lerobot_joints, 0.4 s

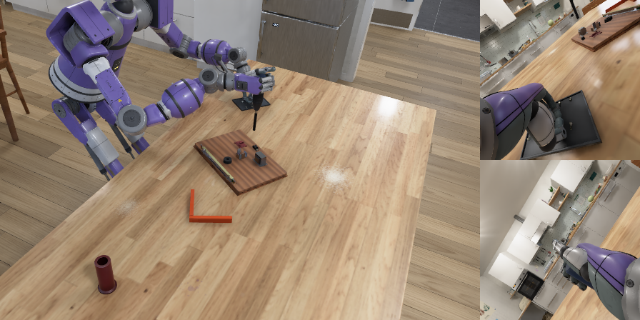R joints 74 16 -49 99 -19 -39 148, 663 59 1074, 53 84 8, 84 -54 2, 0, tips 66 95 80, 22 45 82, 5 42 80, -11 39 78. L joints 27 42 5 102 58 -61 -22, 483 340 758, 6 -3 -100, -91 41 -7, 0, tips 18 -39 105, 19 -52 107, 7 -45 63, -10 -43 56. Torso joints 384. Base. Camera 1054 -1205 1717, -28 74 -62, 91 41 8
{"right_j1.pos": 74.5, "right_j2.pos": 16.4, "right_j3.pos": -48.6, "right_j4.pos": 98.5, "right_j5.pos": -18.6, "right_j6.pos": -39.5, "right_j7.pos": 148.0, "right_grip.pos": 0, "right_thumb_x.pos": 65.6, "right_thumb_y.pos": 94.7, "right_thumb_z.pos": 80.1, "right_index_x.pos": 21.6, "right_index_y.pos": 44.9, "right_index_z.pos": 82.0, "right_middle_x.pos": 4.7, "right_middle_y.pos": 41.8, "right_middle_z.pos": 79.7, "right_ring_x.pos": -11.2, "right_ring_y.pos": 39.3, "right_ring_z.pos": 77.6, "left_j1.pos": 27.3, "left_j2.pos": 42.3, "left_j3.pos": 5.2, "left_j4.pos": 102.3, "left_j5.pos": 57.6, "left_j6.pos": -61.4, "left_j7.pos": -22.1, "left_grip.pos": 0, "left_thumb_x.pos": 17.7, "left_thumb_y.pos": -39.1, "left_thumb_z.pos": 105.0, "left_index_x.pos": 19.2, "left_index_y.pos": -52.0, "left_index_z.pos": 106.8, "left_middle_x.pos": 6.8, "left_middle_y.pos": -44.6, "left_middle_z.pos": 62.8, "left_ring_x.pos": -10.0, "left_ring_y.pos": -43.1, "left_ring_z.pos": 55.7, "t1.pos": 383.9, "forward.pos": 0.0, "left.pos": 0.0, "turn_left.pos": 0.0}

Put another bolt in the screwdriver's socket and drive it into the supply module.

{"right_j1.pos": 75.1, "right_j2.pos": 15.4, "right_j3.pos": -49.3, "right_j4.pos": 99.1, "right_j5.pos": -17.8, "right_j6.pos": -40.8, "right_j7.pos": 146.8, "right_grip.pos": 0, "right_thumb_x.pos": 64.2, "right_thumb_y.pos": 95.3, "right_thumb_z.pos": 80.1, "right_index_x.pos": 21.5, "right_index_y.pos": 45.6, "right_index_z.pos": 77.3, "right_middle_x.pos": 4.8, "right_middle_y.pos": 42.3, "right_middle_z.pos": 75.0, "right_ring_x.pos": -11.3, "right_ring_y.pos": 39.6, "right_ring_z.pos": 74.1, "left_j1.pos": 27.4, "left_j2.pos": 42.9, "left_j3.pos": 5.3, "left_j4.pos": 103.1, "left_j5.pos": 58.2, "left_j6.pos": -62.0, "left_j7.pos": -22.1, "left_grip.pos": 1, "left_thumb_x.pos": 18.3, "left_thumb_y.pos": -41.9, "left_thumb_z.pos": 104.1, "left_index_x.pos": 19.4, "left_index_y.pos": -49.4, "left_index_z.pos": 105.8, "left_middle_x.pos": 6.7, "left_middle_y.pos": -43.9, "left_middle_z.pos": 63.4, "left_ring_x.pos": -9.9, "left_ring_y.pos": -42.3, "left_ring_z.pos": 56.3, "t1.pos": 383.9, "forward.pos": -0.1, "left.pos": -0.1, "turn_left.pos": 0.0}
